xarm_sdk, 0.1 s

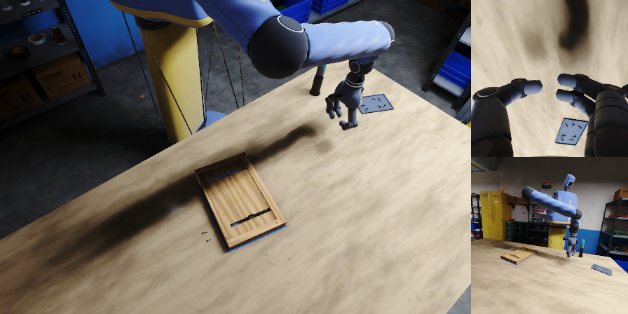R 714 -146 85, -1 0 -100, -72 69 1, 23, tips 0 -24 158, 15 22 160, -15 22 160. Base. Camera 732 -1055 954, -27 53 -80, 89 45 1
arm.set_servo_cartesian([713.8, -146.2, 84.6, 179.7, -0.2, -133.9])
arm.set_gripper_position(130)
arm.move_thumb(0.0, -23.5, 158.1)
arm.move_index(15.2, 22.4, 160.1)
arm.move_middle(-15.2, 22.3, 160.1)
base.move(0.0, 0.0, 0.0)

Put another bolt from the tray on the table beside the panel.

arm.set_servo_cartesian([731.3, -100.6, 82.2, 179.6, -0.2, -138.4])
arm.set_gripper_position(131)
arm.move_thumb(0.0, -23.7, 158.1)
arm.move_index(15.2, 22.5, 160.0)
arm.move_middle(-15.2, 22.4, 160.0)
